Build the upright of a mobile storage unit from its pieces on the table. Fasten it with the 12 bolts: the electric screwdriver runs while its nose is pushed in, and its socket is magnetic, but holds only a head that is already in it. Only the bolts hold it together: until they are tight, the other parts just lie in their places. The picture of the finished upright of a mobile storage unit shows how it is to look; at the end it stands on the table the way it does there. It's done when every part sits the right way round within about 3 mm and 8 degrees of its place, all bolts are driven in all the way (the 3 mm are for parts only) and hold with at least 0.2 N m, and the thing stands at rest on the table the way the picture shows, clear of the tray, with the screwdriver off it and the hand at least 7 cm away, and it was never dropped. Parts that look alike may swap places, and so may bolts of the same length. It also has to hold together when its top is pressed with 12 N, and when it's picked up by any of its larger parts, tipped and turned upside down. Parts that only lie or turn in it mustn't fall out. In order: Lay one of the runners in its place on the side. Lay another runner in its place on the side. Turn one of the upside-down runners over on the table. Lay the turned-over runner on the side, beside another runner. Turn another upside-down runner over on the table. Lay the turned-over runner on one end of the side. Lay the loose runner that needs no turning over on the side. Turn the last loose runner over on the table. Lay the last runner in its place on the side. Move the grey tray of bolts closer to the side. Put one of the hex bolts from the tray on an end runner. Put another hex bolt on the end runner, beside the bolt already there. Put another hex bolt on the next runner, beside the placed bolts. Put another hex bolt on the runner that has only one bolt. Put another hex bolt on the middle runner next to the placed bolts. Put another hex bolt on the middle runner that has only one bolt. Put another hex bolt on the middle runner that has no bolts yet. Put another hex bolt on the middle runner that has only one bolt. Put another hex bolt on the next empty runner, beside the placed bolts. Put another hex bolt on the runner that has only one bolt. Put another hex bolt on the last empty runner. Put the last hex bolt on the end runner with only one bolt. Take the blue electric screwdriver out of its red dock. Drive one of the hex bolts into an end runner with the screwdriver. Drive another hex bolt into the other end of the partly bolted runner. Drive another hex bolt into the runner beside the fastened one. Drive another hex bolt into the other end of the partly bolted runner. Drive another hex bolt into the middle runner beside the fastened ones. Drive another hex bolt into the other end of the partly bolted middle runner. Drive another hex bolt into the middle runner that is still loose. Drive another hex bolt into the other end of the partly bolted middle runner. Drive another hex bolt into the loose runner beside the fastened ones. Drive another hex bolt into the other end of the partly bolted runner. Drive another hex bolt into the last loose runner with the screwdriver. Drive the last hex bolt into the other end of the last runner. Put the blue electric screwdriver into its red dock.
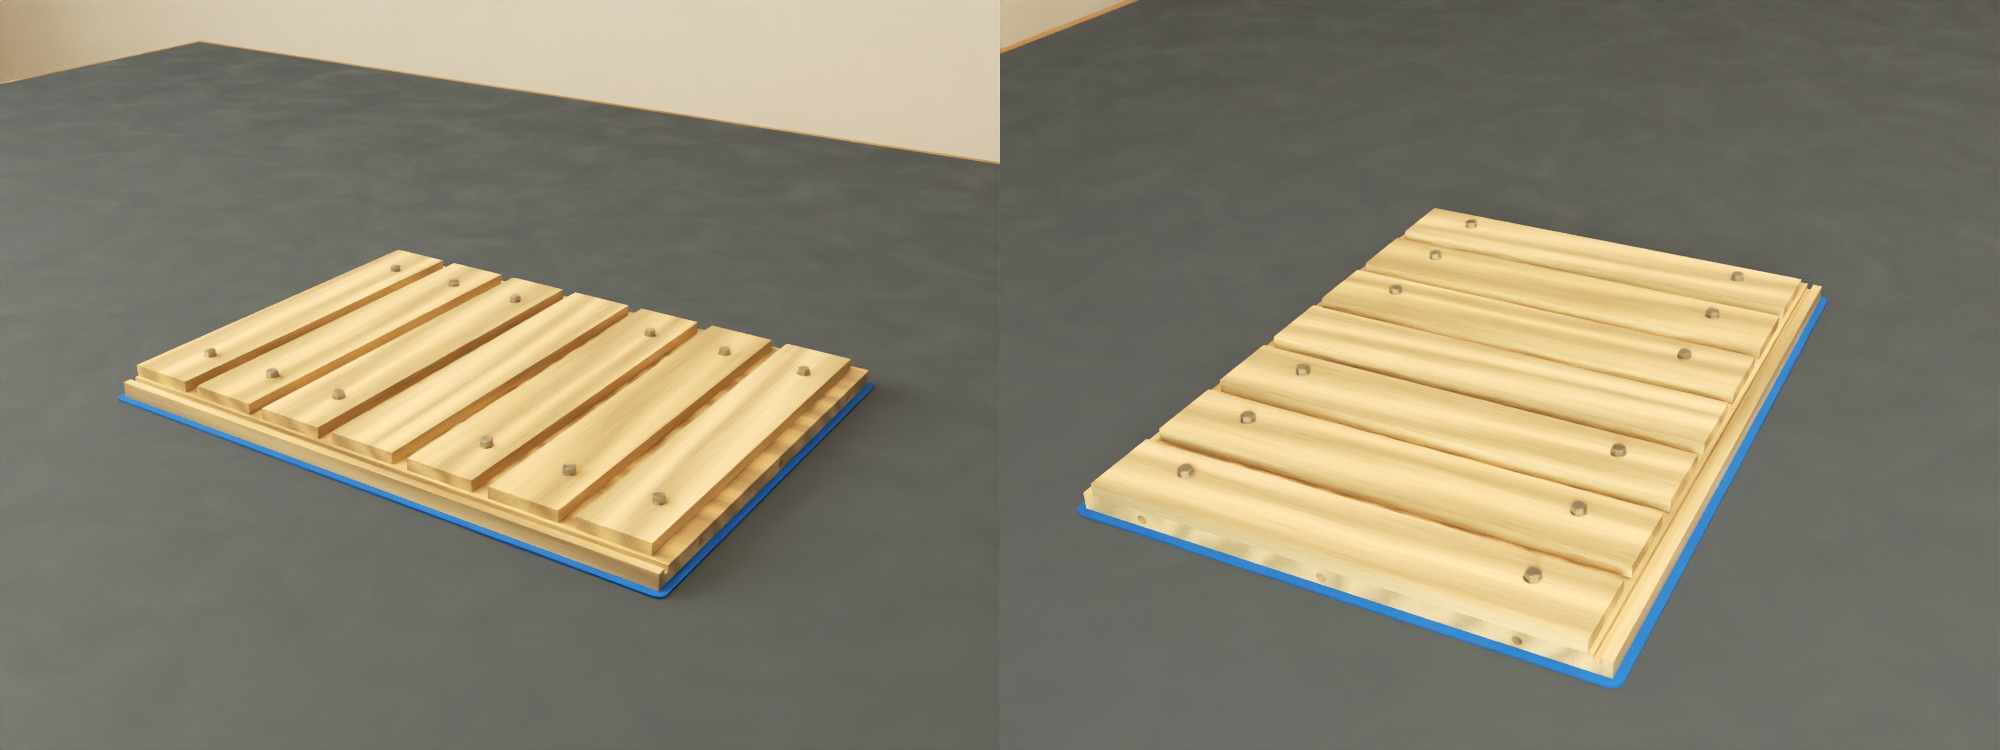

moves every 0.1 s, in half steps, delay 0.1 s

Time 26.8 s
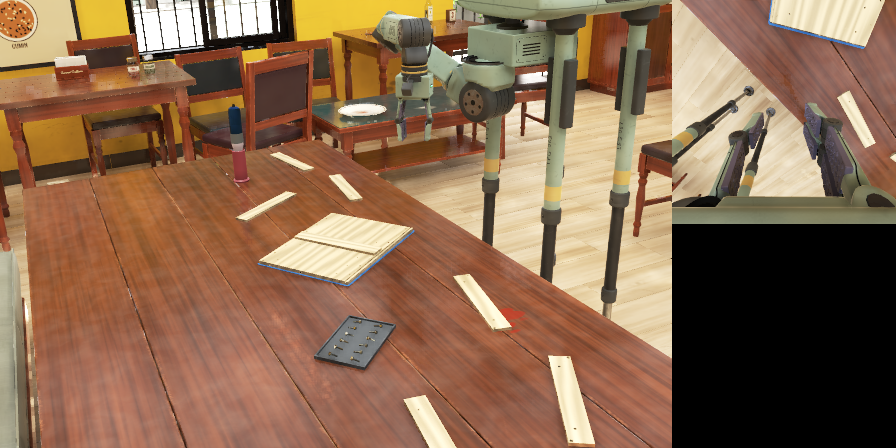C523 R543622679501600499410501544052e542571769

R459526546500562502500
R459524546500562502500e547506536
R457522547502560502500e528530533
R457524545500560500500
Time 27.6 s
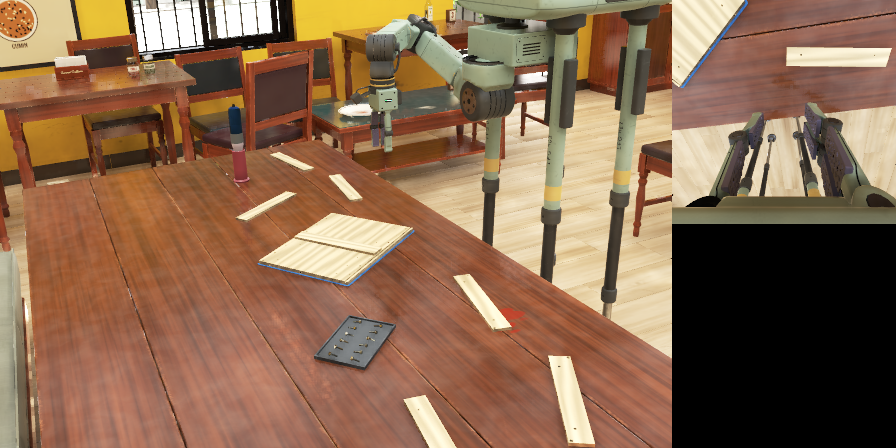C523 R525633699500600500483500599052e559575782

R457524547500562502500e519528520
R459524546500560500500
R459526546500562500500e519510512
R461526544500560502500
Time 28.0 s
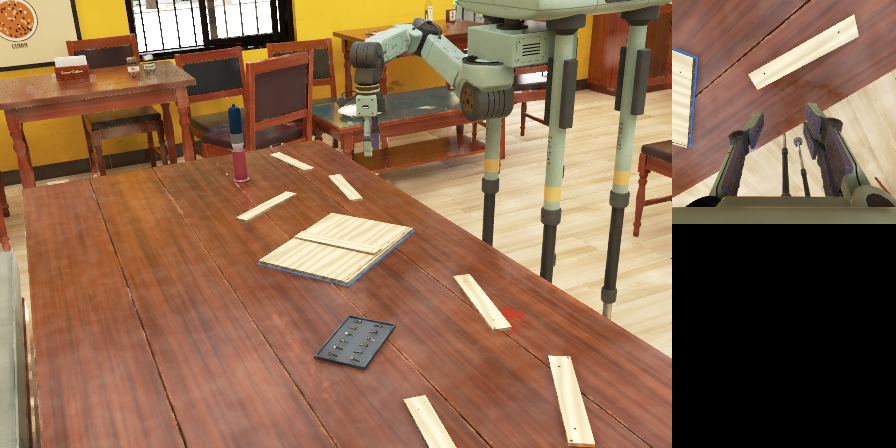C523 R515639709501600500531500595052e564579786

R459526544500560502500
R459526546502562500500
R459524546502562500500
R461524546500560502500
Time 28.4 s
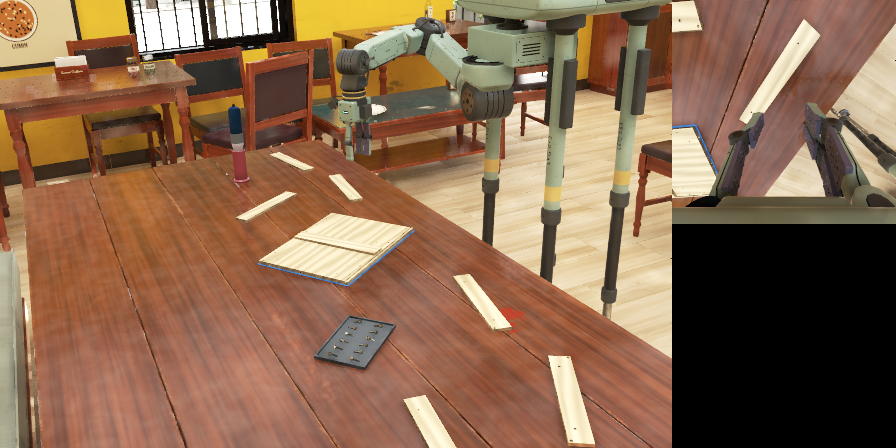C523 R506645719501600500570500571052e566578786

R461526544500560502500
R464528541500556502500
R468526532500544502500
R474524522500532500500e492510502
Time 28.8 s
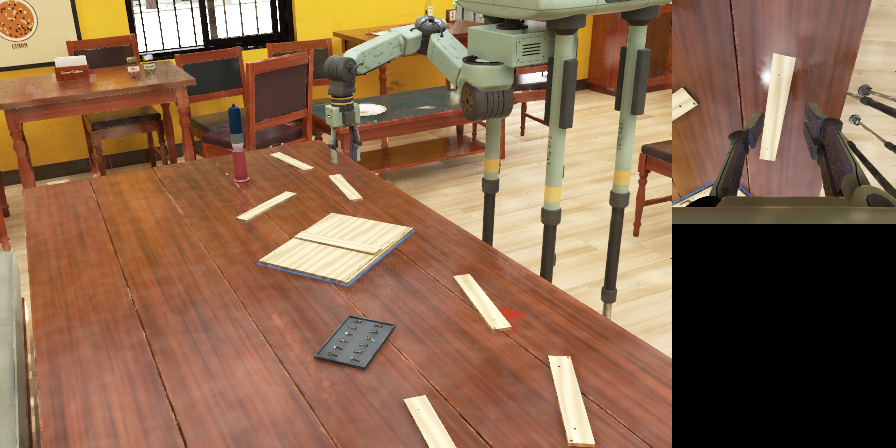C523 R498651728500600500593500537052e567578787

R486518511502520500500
R495514505502508502500
R498506502500502502500
hold
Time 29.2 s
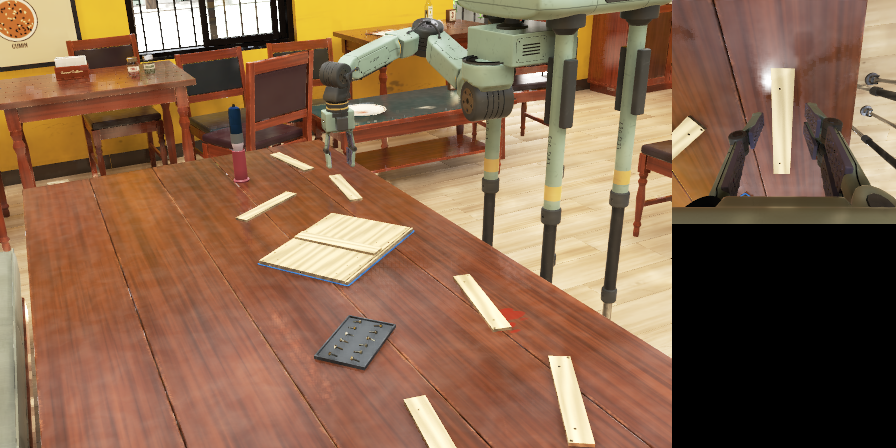C523 R497654729500600500596500529052e566579787

hold
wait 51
R501504496
R502510489500500500494
R504520481
